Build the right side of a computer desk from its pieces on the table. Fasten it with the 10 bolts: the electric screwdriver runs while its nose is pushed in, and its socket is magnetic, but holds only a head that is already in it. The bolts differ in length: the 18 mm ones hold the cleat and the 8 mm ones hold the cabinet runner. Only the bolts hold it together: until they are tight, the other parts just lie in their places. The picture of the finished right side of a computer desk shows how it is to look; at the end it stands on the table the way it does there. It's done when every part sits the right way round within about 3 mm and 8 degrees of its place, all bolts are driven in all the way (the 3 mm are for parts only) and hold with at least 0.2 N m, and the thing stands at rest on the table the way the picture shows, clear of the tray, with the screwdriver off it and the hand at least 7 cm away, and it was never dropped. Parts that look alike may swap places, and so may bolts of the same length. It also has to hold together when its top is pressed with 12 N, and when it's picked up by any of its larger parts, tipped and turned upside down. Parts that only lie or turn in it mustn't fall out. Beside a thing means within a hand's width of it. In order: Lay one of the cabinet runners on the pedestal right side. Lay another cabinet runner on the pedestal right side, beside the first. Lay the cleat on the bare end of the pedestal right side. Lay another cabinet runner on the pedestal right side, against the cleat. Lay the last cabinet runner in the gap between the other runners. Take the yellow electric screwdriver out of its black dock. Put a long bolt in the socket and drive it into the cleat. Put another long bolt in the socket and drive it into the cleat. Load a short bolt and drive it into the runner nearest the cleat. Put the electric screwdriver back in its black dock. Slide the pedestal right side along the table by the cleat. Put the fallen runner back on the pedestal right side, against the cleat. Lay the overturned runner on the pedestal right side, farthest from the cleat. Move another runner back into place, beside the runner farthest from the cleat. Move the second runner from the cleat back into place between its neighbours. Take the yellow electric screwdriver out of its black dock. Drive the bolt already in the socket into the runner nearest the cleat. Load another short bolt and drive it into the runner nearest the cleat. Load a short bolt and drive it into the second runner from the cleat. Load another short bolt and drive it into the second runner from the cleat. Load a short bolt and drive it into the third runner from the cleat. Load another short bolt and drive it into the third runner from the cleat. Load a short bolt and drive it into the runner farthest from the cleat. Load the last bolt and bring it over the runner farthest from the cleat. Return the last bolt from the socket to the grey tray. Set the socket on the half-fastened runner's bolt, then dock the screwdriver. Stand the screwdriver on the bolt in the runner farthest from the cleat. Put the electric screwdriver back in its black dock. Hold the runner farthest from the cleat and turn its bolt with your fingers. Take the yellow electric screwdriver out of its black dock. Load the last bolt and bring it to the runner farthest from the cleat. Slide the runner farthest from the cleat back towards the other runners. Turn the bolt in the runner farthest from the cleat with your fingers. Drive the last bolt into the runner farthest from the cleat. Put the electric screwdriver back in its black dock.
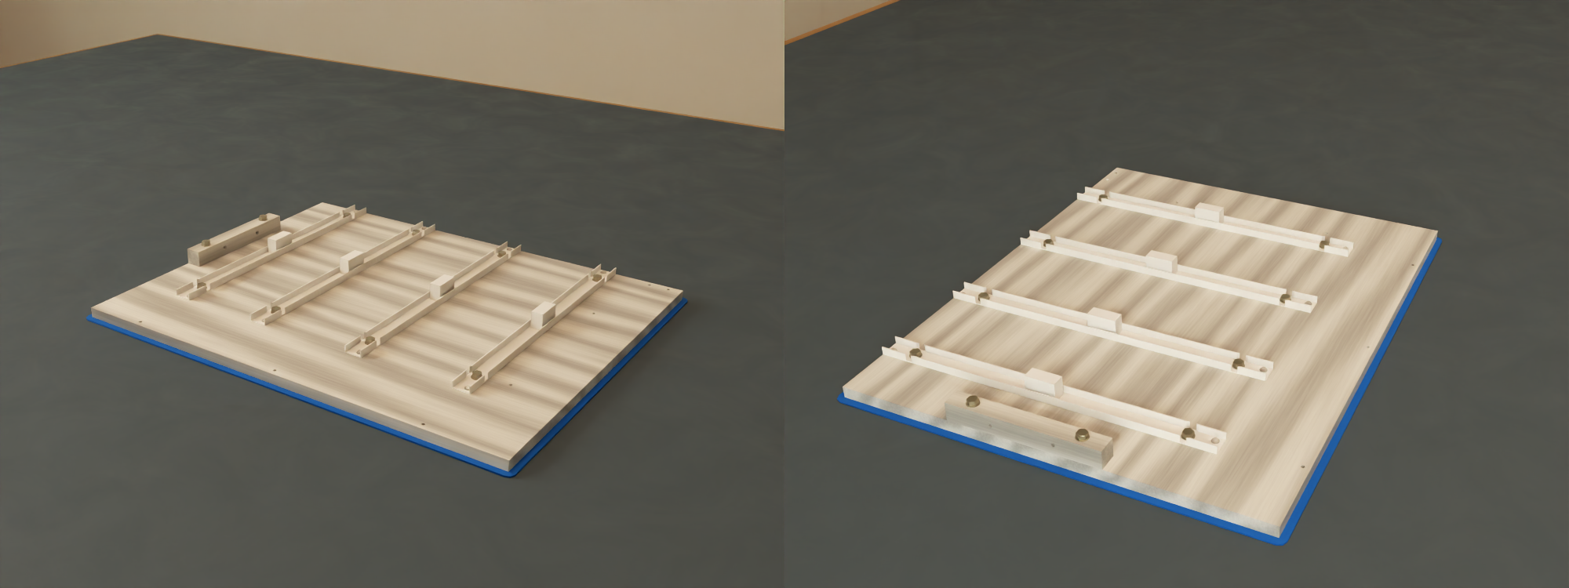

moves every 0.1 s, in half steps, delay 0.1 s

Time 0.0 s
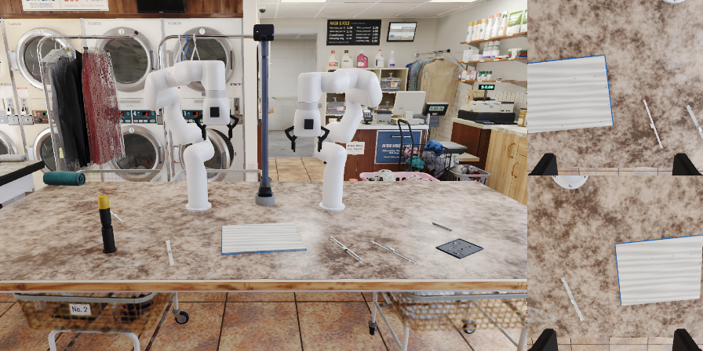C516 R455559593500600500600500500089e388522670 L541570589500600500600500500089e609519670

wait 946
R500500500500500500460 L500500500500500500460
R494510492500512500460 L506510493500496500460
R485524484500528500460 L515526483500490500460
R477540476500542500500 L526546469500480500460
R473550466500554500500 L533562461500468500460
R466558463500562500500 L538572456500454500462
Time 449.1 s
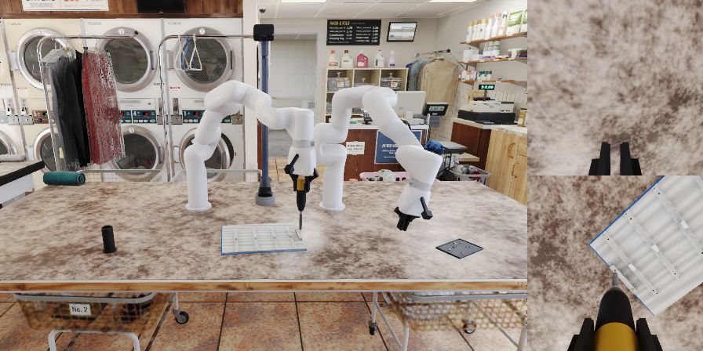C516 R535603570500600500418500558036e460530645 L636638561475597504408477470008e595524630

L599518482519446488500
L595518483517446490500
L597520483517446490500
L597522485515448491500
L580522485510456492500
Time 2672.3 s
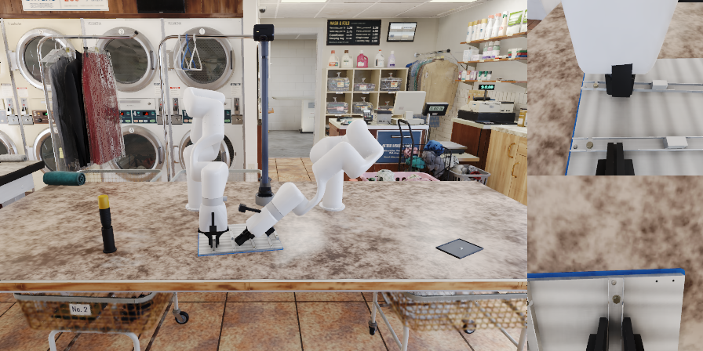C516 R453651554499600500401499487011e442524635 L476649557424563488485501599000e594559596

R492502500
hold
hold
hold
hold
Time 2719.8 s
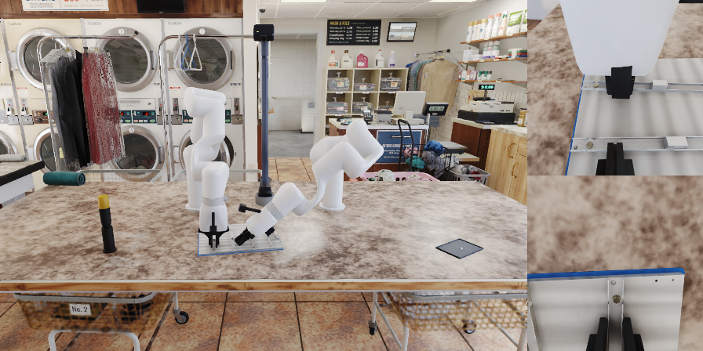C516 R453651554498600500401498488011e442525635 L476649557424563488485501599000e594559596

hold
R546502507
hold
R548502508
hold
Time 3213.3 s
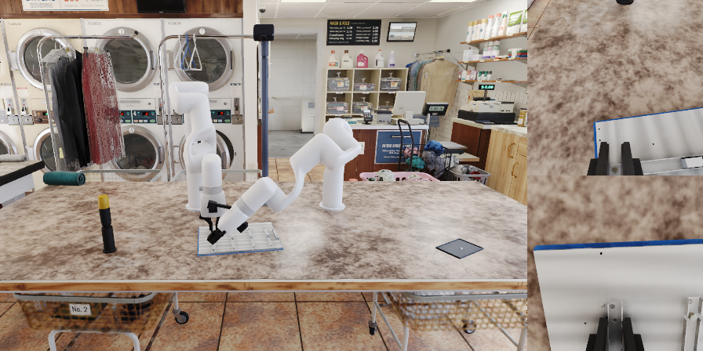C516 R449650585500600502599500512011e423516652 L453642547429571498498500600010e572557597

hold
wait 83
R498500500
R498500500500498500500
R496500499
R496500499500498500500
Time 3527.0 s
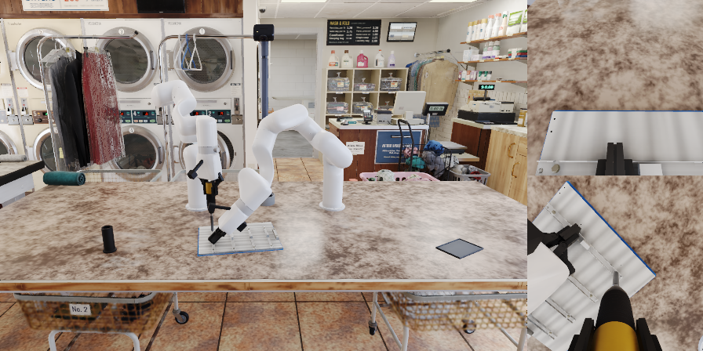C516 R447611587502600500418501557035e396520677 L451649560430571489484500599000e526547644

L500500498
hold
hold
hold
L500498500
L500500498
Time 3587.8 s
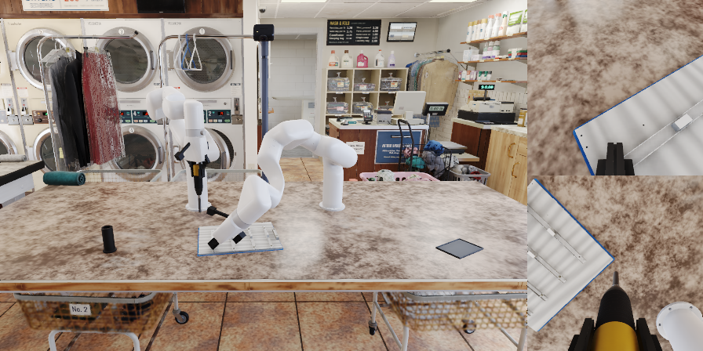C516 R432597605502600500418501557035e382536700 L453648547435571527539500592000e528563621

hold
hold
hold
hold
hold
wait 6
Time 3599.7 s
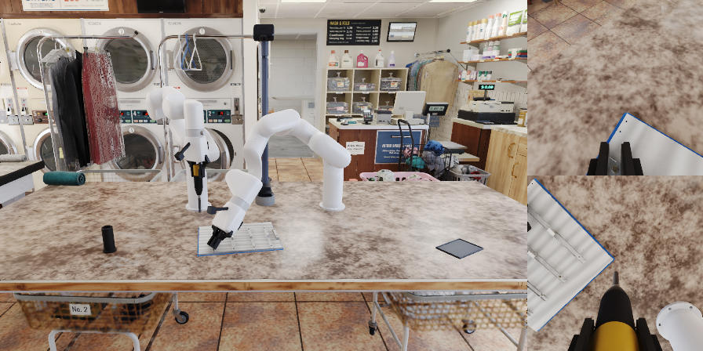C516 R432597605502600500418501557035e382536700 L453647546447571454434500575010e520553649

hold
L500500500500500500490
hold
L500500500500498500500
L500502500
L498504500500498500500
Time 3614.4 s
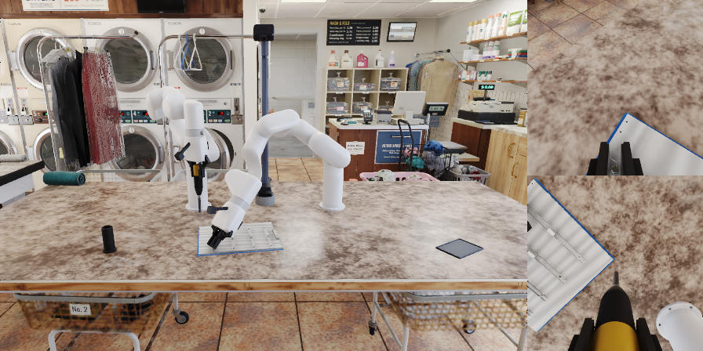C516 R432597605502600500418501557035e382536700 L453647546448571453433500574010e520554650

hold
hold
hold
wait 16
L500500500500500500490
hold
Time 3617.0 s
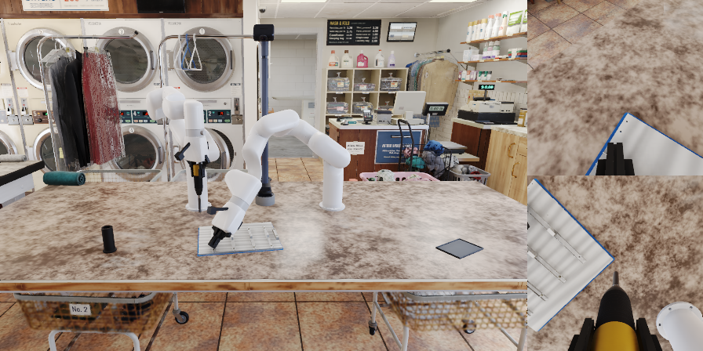C516 R432597605502600500418501557035e382536700 L453648546448571453433500574000e520554650

L500504500
L500506500
L500504498
L500508500
L502508500500510500500
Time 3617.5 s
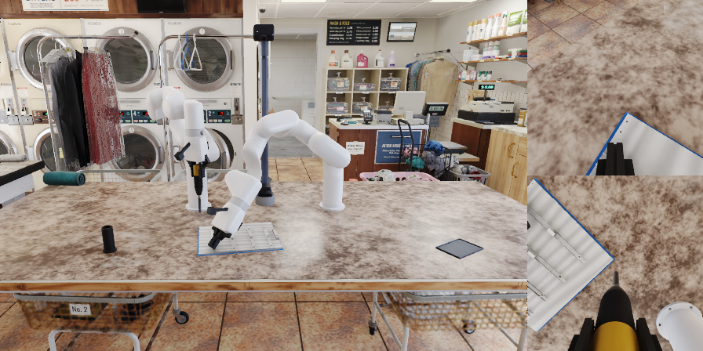C516 R432597605502600500418501557035e382536700 L453648546448571453433500574000e519555650

L502508500500524500500
L502508500500532500500
L502508500500534498500e510492476
L502508500500534498500
L501508502500534500500
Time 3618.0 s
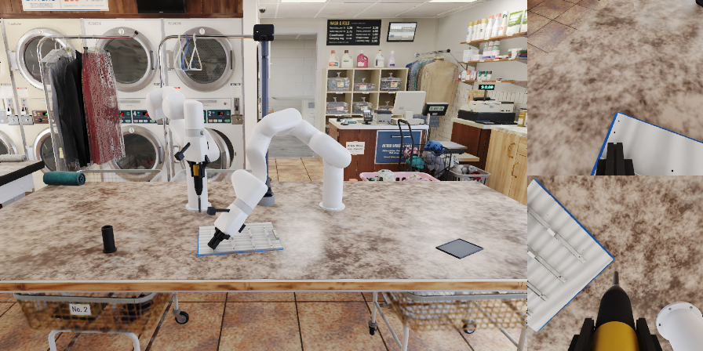C516 R432597605502600500418501557035e382536700 L453648546438571466453501588000e521553647

L501508502502534500500
L501508502502534499500
L503508503500536498500
L503508503500536500500e509508465
L504508501500534500500
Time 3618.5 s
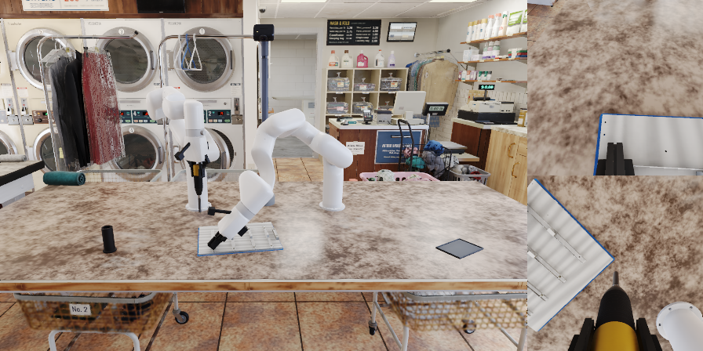C516 R432597605502600500418501557035e382536700 L453648546430571487483501598000e523553640

L504508501502534499500
L504508501502534499500
L503508503500534500500
L503508503500534500500
L502508500500534498500
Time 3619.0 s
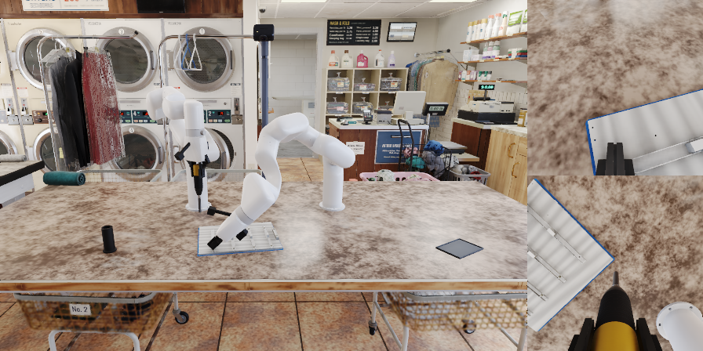C516 R432597605502600500418501557035e382536700 L453648546430570510515501599000e525557631

L504508501500534498500
L504508501500534498500
L504508501500524498500
hold
L504506501502502500500
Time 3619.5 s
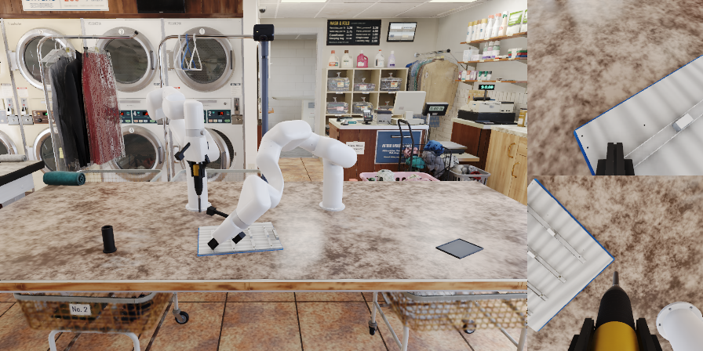C516 R432597605502600500418501557035e382536700 L452648547435571528540501592000e527565622

L504502501
L502500500
L500498502500500498514
L500496502500500500510
hold
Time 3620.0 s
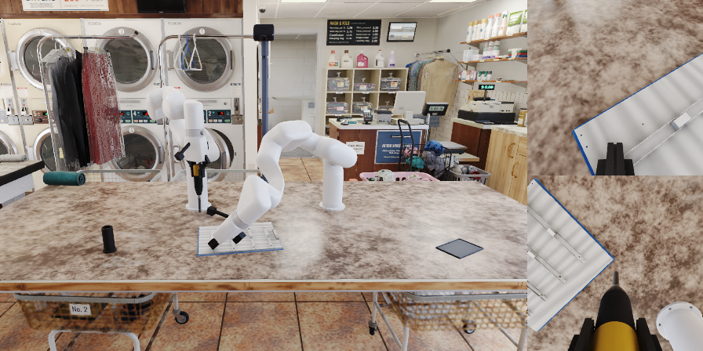C516 R432597605502600500418501557035e382536700 L453648547436571529540500592000e527565622

L500496498500490500500
L500498500500476500500e496470526
L498498500498468500500
L500502500498466500500
L500500500500466500500
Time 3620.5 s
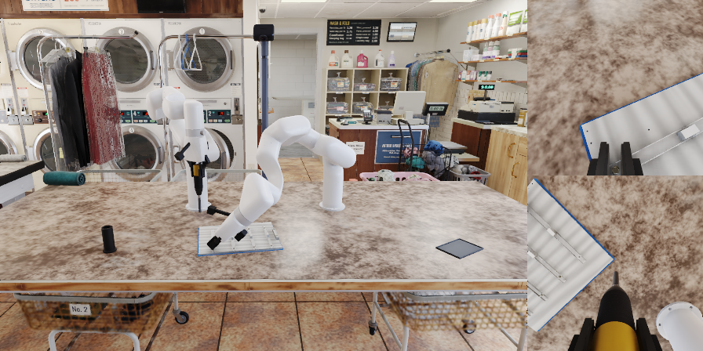C516 R432597605502600500418501557035e382536700 L453647547431571516523500597010e526560627

L500498498500466500500
L498500500500466500500
L500502500500466498500
L500502500500466500500e497484530
L498498500498466500500
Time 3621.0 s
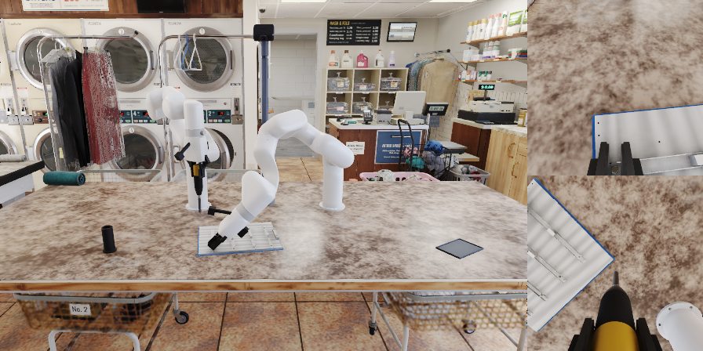C516 R432597605502600500418501557035e382536700 L453647546430571494491500600010e524554636

L500502502499468498500
L498498500500466500500
L501500496500464500500
L500504502498466500500
L498502501498468500500e492502523
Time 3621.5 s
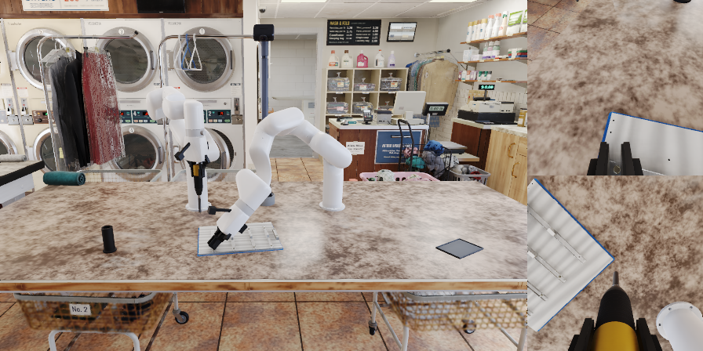C516 R432597605502600500418501557035e382536700 L453647546435571472460500592010e522552644

L500500500500468500500
L500498498500466500500
L495500505500466500500
L498502501498476500500
L498502500498490500500
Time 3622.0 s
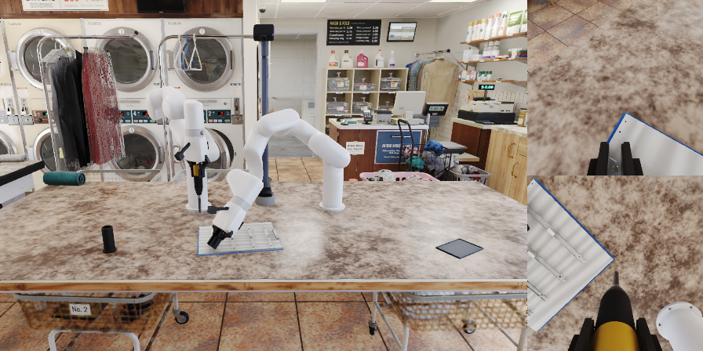C516 R432597605502600500418501557035e382536700 L453647546446571454434500575010e520554650

hold
hold
hold
hold
hold
hold
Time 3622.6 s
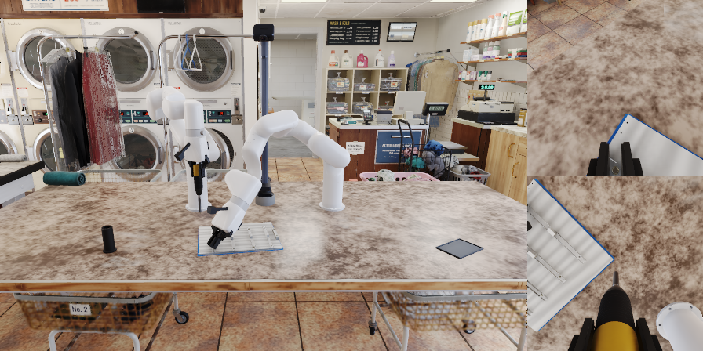C516 R432597605502600500418501557035e382536700 L453647546448570452433500574010e519555651

L500500500500500500490
hold
L500502500
hold
L500504500
L500504500
L500506500
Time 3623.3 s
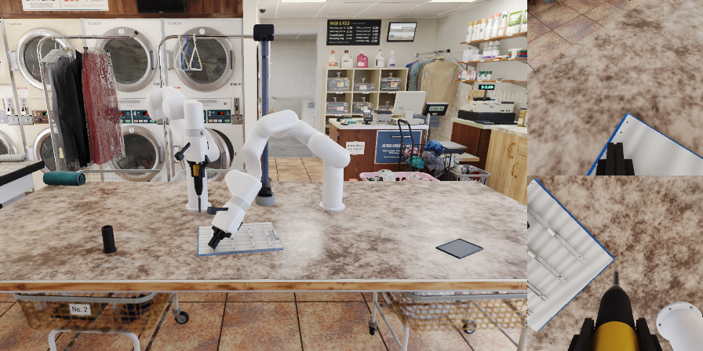C516 R432597605502600500418501557035e382536700 L453648546448570452433500574000e519555651

L500506500
L502508500500508498500
L501508502500522498500e508492485
L501508502502530500500
L501508502502534500500
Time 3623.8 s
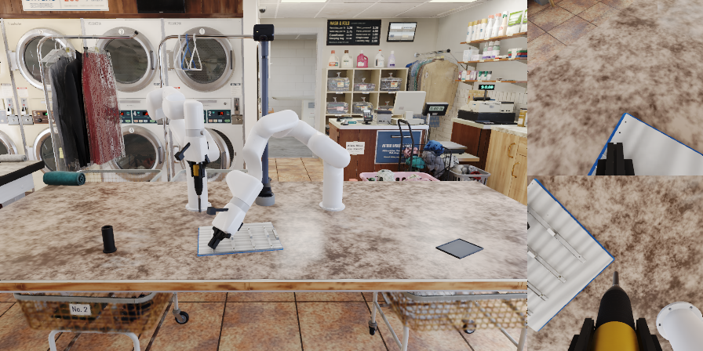C516 R432597605502600500418501557035e382536700 L453648546444571456438501579000e519555650

L501508502500534498500
L502508500500534498500
L502508500502534500500
L502508500502534500500e511500466
L501508502500534498500
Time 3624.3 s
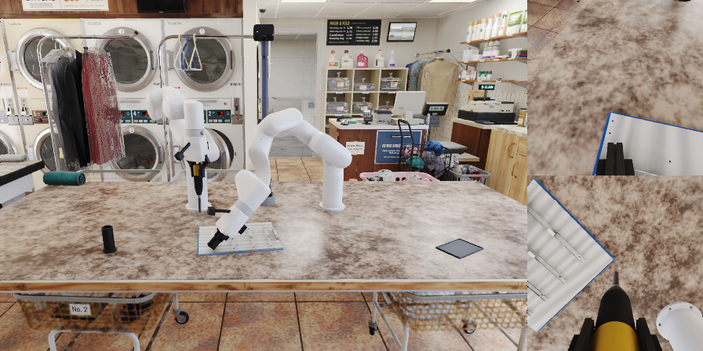C516 R432597605502600500418501557035e382536700 L453648546433571475466500594000e522553644

L501508502500536498500
L503508503500536500500
L503508503502534500500
L503508503502534500500
L503508503500534498500
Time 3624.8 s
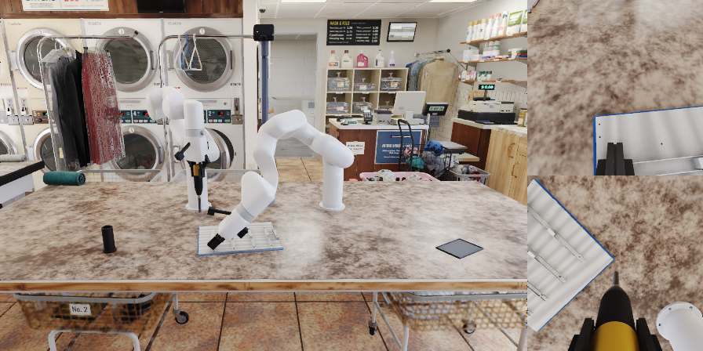C516 R432597605502600500418501557035e382536700 L452648546429571497497501600000e524555636

L504508501500534498500
L504508501500534500500
L504508501502534500500
L502508500502534499500
L504508501500526498500
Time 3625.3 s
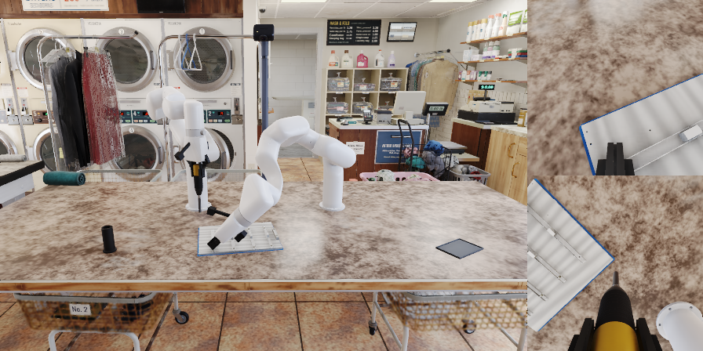C516 R432597605502600500418501557035e382536700 L452648547432571520529501596000e526562626

L504508501500514500500
L504506501
L504502501
L502500500
L502498500
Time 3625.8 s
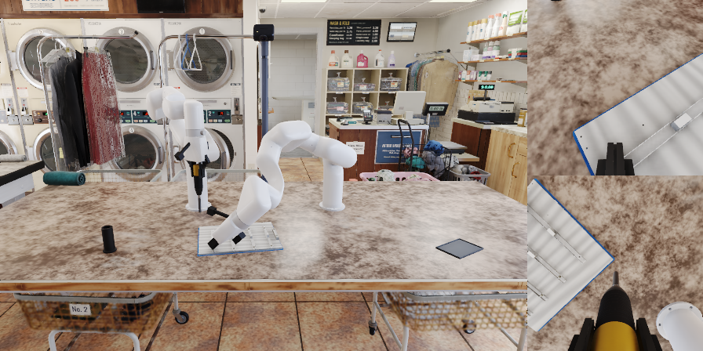C516 R432597605502600500418501557035e382536700 L453648547435570528541500591000e527565622

L500498500500500500510
L500496498
L499496498500492500500
L499496498500478500500e497472522
L498498501500470500500
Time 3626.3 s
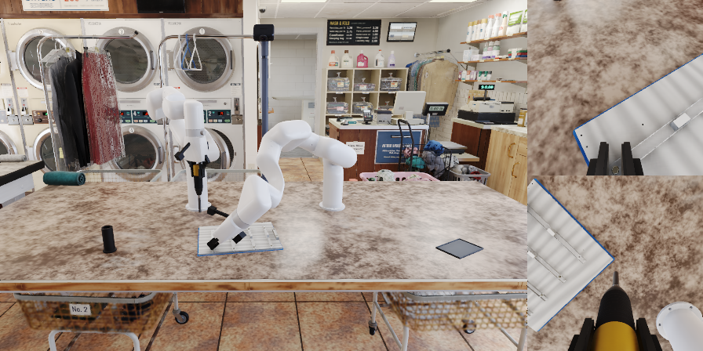C516 R432597605502600500418501557035e382536700 L453648546435571527538500592010e527564623

L500500502500466498500
L500502500500466500500
L500498500498466500500
L502500500498466500500
L496498501500466500500
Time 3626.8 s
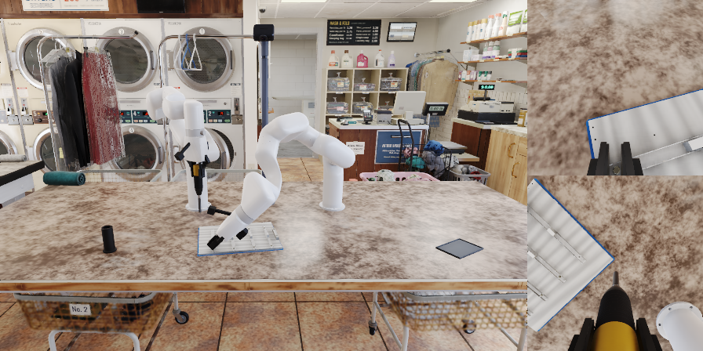C516 R432597605502600500418501557035e382536700 L453647546430571506509500600010e525556632

L500502498500466498500
L498500500498466500500
L498500500498466500500e495488528
L500502502500466500500
L500500500500466500500
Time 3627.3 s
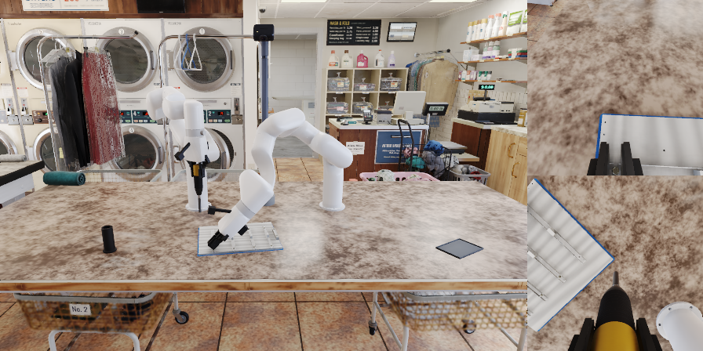C516 R432597605502600500418501557035e382536700 L453647546431571484477500597010e523553641

L498502501500466500500
L498500500498466500500
L502500499498466500500
L500500500500466500500
L498500500500466498500e490512516
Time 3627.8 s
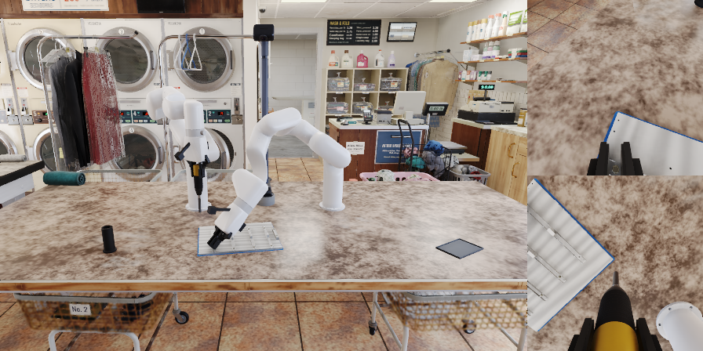C516 R432597605502600500418501557035e382536700 L453647546440571463447500585010e521553648

L495500503498474500500
L498500501498488500500
L500504500
hold
hold
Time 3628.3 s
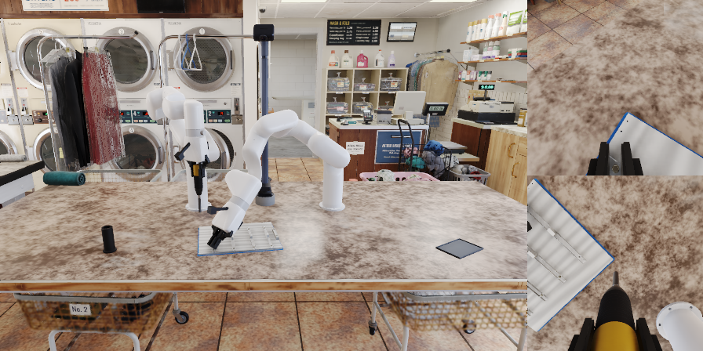C516 R432597605502600500418501557035e382536700 L453647546448571452433500574010e519555651

hold
hold
hold
hold
hold
hold
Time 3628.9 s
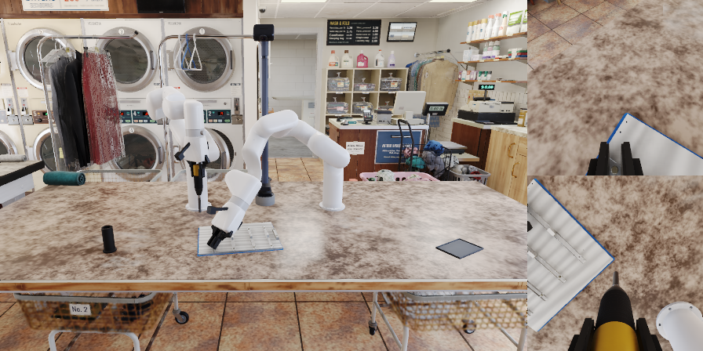C516 R432597605502600500418501557035e382536700 L453647546448571452433500574010e519555651

hold
hold
hold
hold
hold
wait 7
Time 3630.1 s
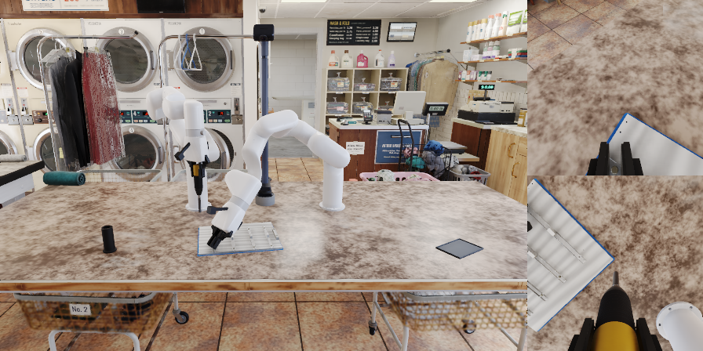C516 R432597605502600500418501557035e382536700 L453647546448571452433500574010e519555651

hold
hold
hold
hold
hold
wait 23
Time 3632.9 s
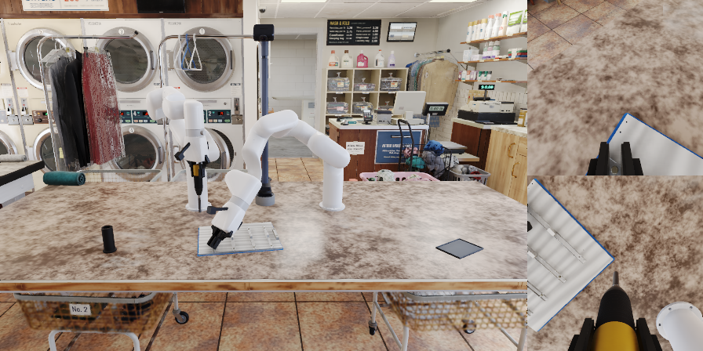C516 R432597605502600500418501557035e382536700 L453647546448571452433500574010e519555651

L500500500500500500490
L500500500500502500500
L500500500500508500500
L500500498500510500500
L503502497500510500500
L500504500500508500500
L500504500500504500500
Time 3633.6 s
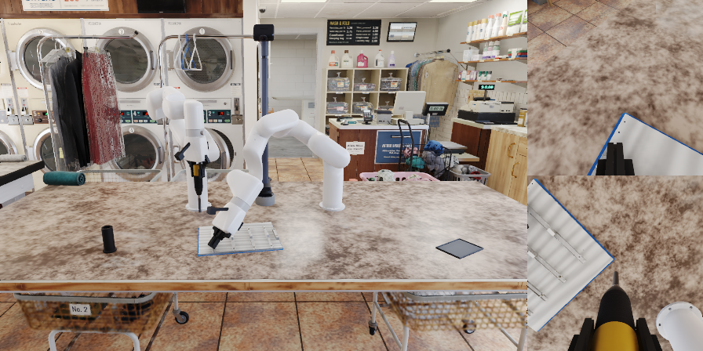C516 R432597605502600500418501557035e382536700 L453648546445571456438501578000e519555650

L500506500
L502508500
L502508500500510500500
L502508500500526500500e509494480
L502510500502534499500
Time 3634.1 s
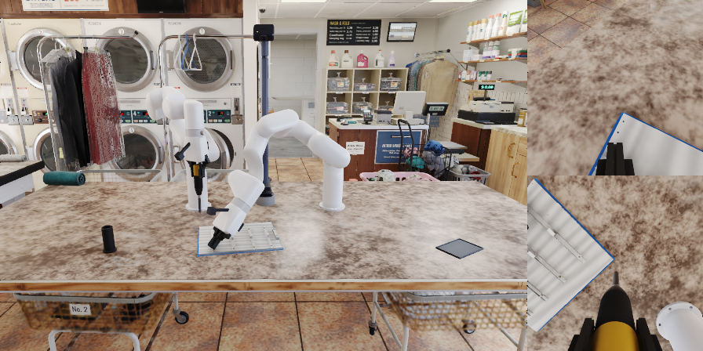C516 R432597605502600500418501557035e382536700 L453648546442570458442501581000e519555650

L502510500502536499500
L501508502500538498500
L501508502500538500500
L501508502500538500500
L503508503502538499500
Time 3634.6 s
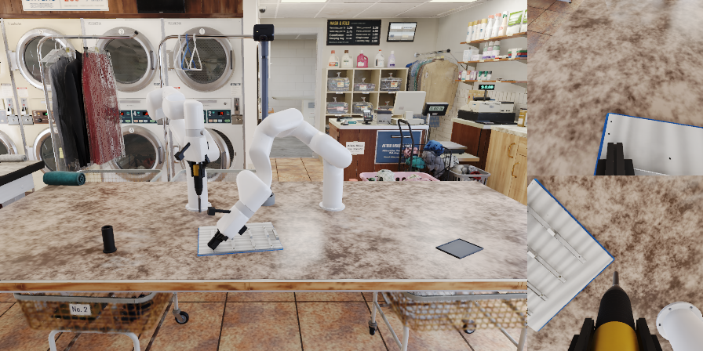C516 R432597605502600500418501557035e382536700 L453648546432571479472501596000e522554643

L503508503502538499500e510512459
L503508503500538500500
L503508503500538500500
L503508503500538498500
L503508503500538498500
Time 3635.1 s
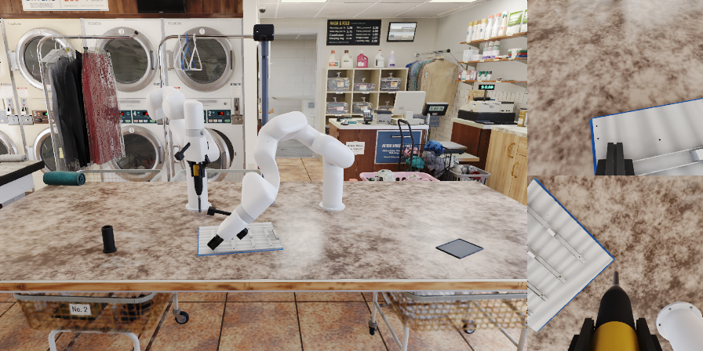C516 R432597605502600500418501557035e382536700 L452648546430571506510501600000e524558631

L503508503502538500500
L504508501502528500500
L504508501
L503506503
L501502502500500498500
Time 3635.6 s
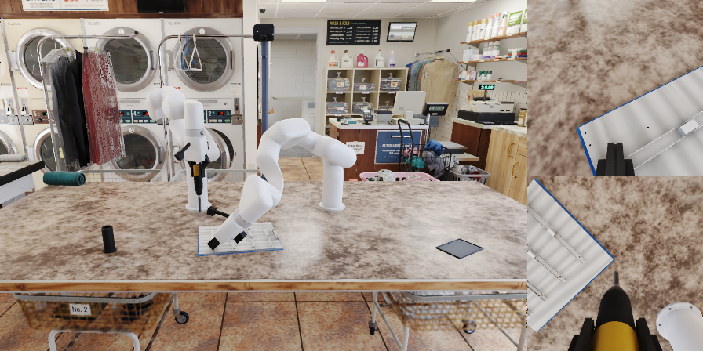C516 R432597605502600500418501557035e382536700 L453648546433570522532501595000e526563625

L501500502
L502498500500500498510
L500496500
hold
L498496500500490502500
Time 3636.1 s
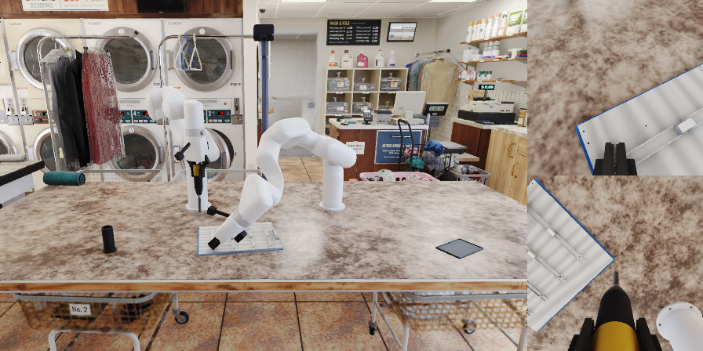C516 R432597605502600500418501557035e382536700 L453648547433571523532500595006e526562625

L500498500500476500500
L498500501500466500500
L498500500500464500500e495470538
L502502499500462500500
L500500498498462500500
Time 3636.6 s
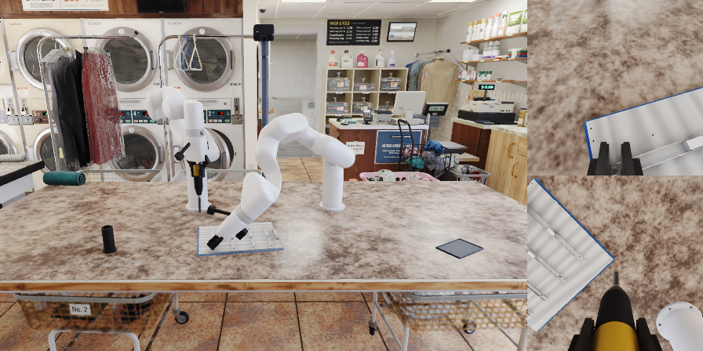C516 R432597605502600500418501557035e382536700 L453647547430571508511500599010e525557632

L498500501498462500500
L500500500500464500500
L500500498500464500500
L498500500500462498500
L498500501498462500500e492496531
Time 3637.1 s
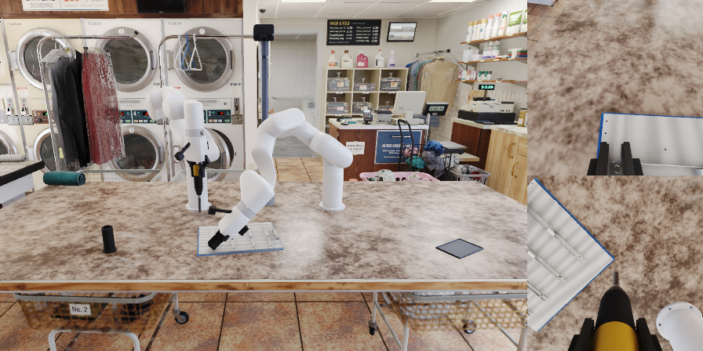C516 R432597605502600500418501557035e382536700 L453647546431571483476500597010e523553642

L500500500498462500500
L500502502500462500500
L497500503500464500500
L500500500498472500500
hold
